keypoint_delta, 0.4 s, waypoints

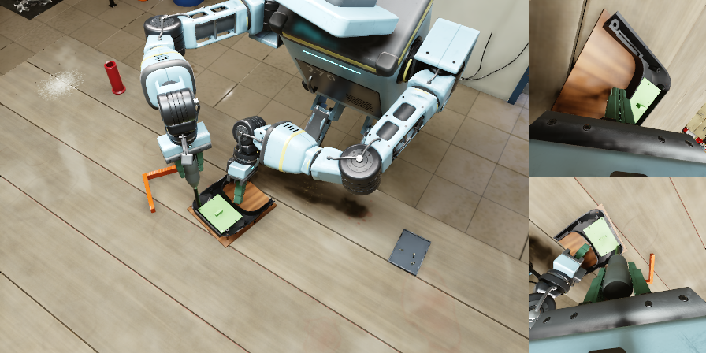R -188 859 665, 0 100 -1, -89 -1 -45, 37. L -81 1037 696, -18 88 -43, -35 -47 -81, 1. Base. Camera 1062, -1 80 60, 100 1 0

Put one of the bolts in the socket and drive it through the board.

R500509501470499479536500512 L501508500496497497500501505 B500500500
